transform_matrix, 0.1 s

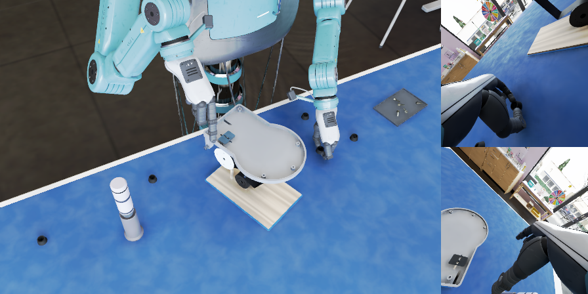R 402 -248 323, 0 0 -100, 100 0 0, 72, tips 15 -12 123, 15 105 124, 6 44 74. L 397 122 0, 0 0 -100, -98 17 0, 9, tips 18 -30 107, 18 -62 108, 6 -45 62. Base. Camera 963 -477 980, -56 28 -78, 44 90 0
right matrix: 0.000 1.000 0.000 0.402 1.000 0.000 0.000 -0.248 0.000 0.000 -1.000 0.323; gripper: 0.072; thumb: 0.015 -0.012 0.123; index: 0.015 0.105 0.124; middle: 0.006 0.044 0.074
left matrix: -0.174 -0.985 -0.002 0.397 -0.985 0.174 0.000 0.122 0.001 0.002 -1.000 0.000; gripper: 0.009; thumb: 0.018 -0.030 0.107; index: 0.018 -0.062 0.108; middle: 0.006 -0.045 0.062
base: 0.000 0.000 0.000

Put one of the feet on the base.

right gripper: 0.071; index: 0.015 0.106 0.124; middle: 0.006 0.043 0.075
left matrix: -0.174 -0.985 -0.002 0.396 -0.985 0.174 -0.001 0.121 0.001 0.002 -1.000 0.019; gripper: 0.000; thumb: 0.018 -0.034 0.104; index: 0.019 -0.056 0.105; middle: 0.006 -0.044 0.063
